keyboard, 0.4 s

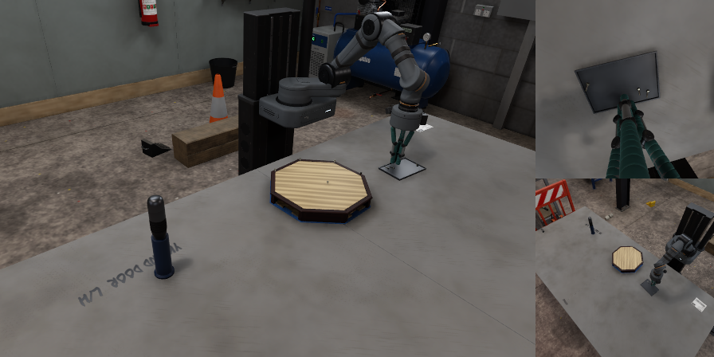R 493 693 1297, 0 100 0, -42 0 -91, 7. Base. Camera 715, 2 52 85, 100 -4 0

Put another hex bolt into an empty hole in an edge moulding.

> a1 r1 w1
